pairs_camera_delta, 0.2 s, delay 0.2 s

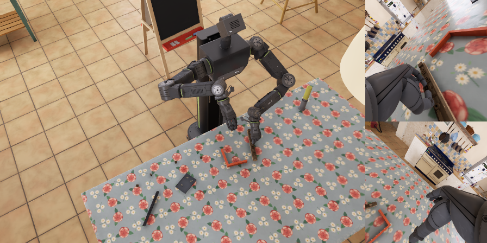R 249 -1 1634, 6 60 80, 48 69 -55, 81, tips 13 -10 103, 18 89 104, 3 89 105, -11 90 102, -24 88 86. L 455 129 2027, 7 63 77, -5 -77 64, 4, tips 15 -27 90, 15 -49 91, 6 -38 53, -9 -36 47, -18 -35 43. Base. Camera 2513, -6 -60 -80

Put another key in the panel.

R: position x=+0 y=+0 z=+0 | L: position x=+2 y=+7 z=+9 rotation rx=+0.1 ry=+0.0 rz=+0.0 grip=-4 thumb thumb_x=+0 thumb_y=-5 thumb_z=-2 index index_x=+1 index_y=+4 index_z=-2 middle middle_x=+0 middle_y=+0 middle_z=+0 ring ring_x=+0 ring_y=+0 ring_z=+0 little little_x=+0 little_y=+0 little_z=+0
